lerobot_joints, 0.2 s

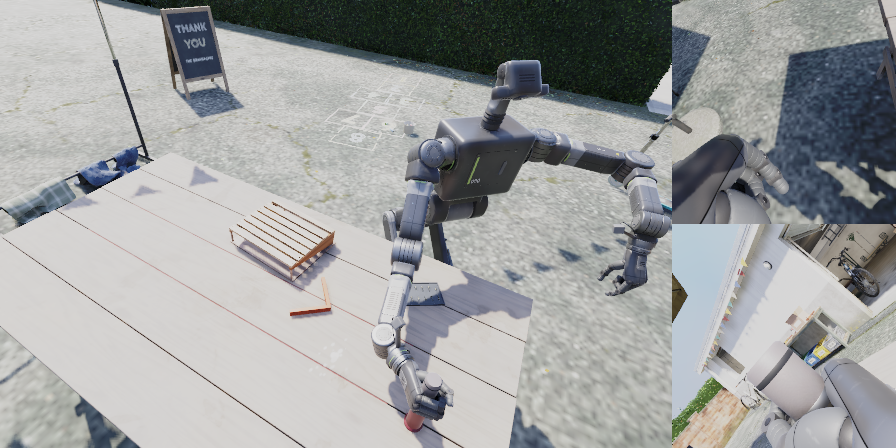R joints 45 20 30 42 98 -48 -16, 693 -437 175, 66 75 7, 74 -66 13, 0, tips 33 61 103, 20 38 76, 5 39 76, -10 34 74, -22 34 73. L joints 82 64 -86 105 82 -58 32, 472 252 125, -26 -16 -95, -94 26 21, 22, tips 15 -21 124, 15 -73 125, 6 -43 74, -10 -40 66, -21 -39 60. Torso joints 272. Base. Camera 920 -814 948, -72 24 -65, 27 96 5
{"right_j1.pos": 44.5, "right_j2.pos": 20.3, "right_j3.pos": 29.7, "right_j4.pos": 41.5, "right_j5.pos": 98.4, "right_j6.pos": -47.5, "right_j7.pos": -15.8, "right_grip.pos": 0, "right_thumb_x.pos": 33.1, "right_thumb_y.pos": 61.2, "right_thumb_z.pos": 102.7, "right_index_x.pos": 20.2, "right_index_y.pos": 38.4, "right_index_z.pos": 75.8, "right_middle_x.pos": 5.3, "right_middle_y.pos": 38.6, "right_middle_z.pos": 76.1, "right_ring_x.pos": -9.8, "right_ring_y.pos": 34.5, "right_ring_z.pos": 73.7, "right_little_x.pos": -21.7, "right_little_y.pos": 34.2, "right_little_z.pos": 72.5, "left_j1.pos": 81.8, "left_j2.pos": 63.8, "left_j3.pos": -86.2, "left_j4.pos": 105.1, "left_j5.pos": 81.5, "left_j6.pos": -57.7, "left_j7.pos": 32.0, "left_grip.pos": 23, "left_thumb_x.pos": 14.7, "left_thumb_y.pos": -20.9, "left_thumb_z.pos": 124.1, "left_index_x.pos": 14.7, "left_index_y.pos": -73.1, "left_index_z.pos": 125.1, "left_middle_x.pos": 6.3, "left_middle_y.pos": -43.4, "left_middle_z.pos": 73.8, "left_ring_x.pos": -10.1, "left_ring_y.pos": -39.9, "left_ring_z.pos": 65.9, "left_little_x.pos": -21.4, "left_little_y.pos": -39.3, "left_little_z.pos": 59.6, "t1.pos": 271.9, "forward.pos": 0.0, "left.pos": 0.0, "turn_left.pos": 0.0}

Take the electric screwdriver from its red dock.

{"right_j1.pos": 43.7, "right_j2.pos": 20.5, "right_j3.pos": 28.6, "right_j4.pos": 44.4, "right_j5.pos": 97.1, "right_j6.pos": -46.6, "right_j7.pos": -12.5, "right_grip.pos": 0, "right_thumb_x.pos": 33.7, "right_thumb_y.pos": 70.6, "right_thumb_z.pos": 95.7, "right_index_x.pos": 21.2, "right_index_y.pos": 46.3, "right_index_z.pos": 59.3, "right_middle_x.pos": 5.3, "right_middle_y.pos": 40.6, "right_middle_z.pos": 60.6, "right_ring_x.pos": -9.8, "right_ring_y.pos": 41.0, "right_ring_z.pos": 53.2, "right_little_x.pos": -21.7, "right_little_y.pos": 40.2, "right_little_z.pos": 50.1, "left_j1.pos": 81.8, "left_j2.pos": 63.9, "left_j3.pos": -86.2, "left_j4.pos": 105.2, "left_j5.pos": 81.5, "left_j6.pos": -57.7, "left_j7.pos": 32.0, "left_grip.pos": 23, "left_thumb_x.pos": 14.9, "left_thumb_y.pos": -20.3, "left_thumb_z.pos": 124.0, "left_index_x.pos": 14.6, "left_index_y.pos": -72.5, "left_index_z.pos": 125.0, "left_middle_x.pos": 6.3, "left_middle_y.pos": -43.4, "left_middle_z.pos": 73.5, "left_ring_x.pos": -10.1, "left_ring_y.pos": -39.9, "left_ring_z.pos": 66.0, "left_little_x.pos": -21.3, "left_little_y.pos": -39.3, "left_little_z.pos": 59.7, "t1.pos": 271.9, "forward.pos": -0.1, "left.pos": -0.1, "turn_left.pos": 0.0}
